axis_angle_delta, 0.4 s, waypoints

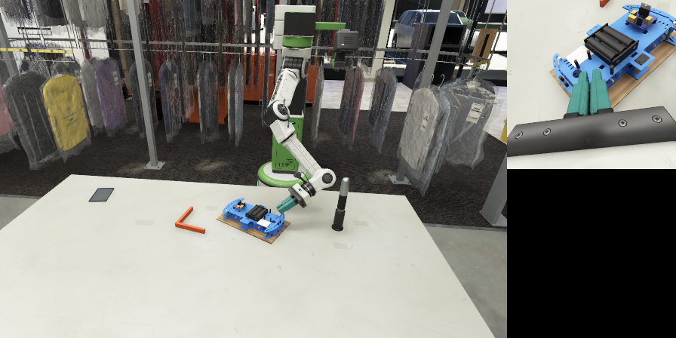R 915 -41 76, 39 -78 -49, -89 -45 0, 6. Base. Camera 1980 -78 810, -88 -7 -46, -8 100 2

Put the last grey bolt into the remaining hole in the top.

position: 0.1 0.1 -0.5; rotation: 0.92 0.39 0.00 1.5; gripper: 0.0
